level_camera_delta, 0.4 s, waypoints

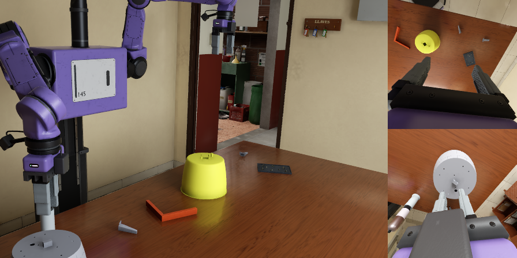R -298 384 766, 0 100 1, -5 1 -100, 30. L 121 96 1612, 0 100 0, 61 0 79, 94. Base. Camera 619, 1 26 97, 100 -4 0

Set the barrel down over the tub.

R499526495500436500500 L500500500
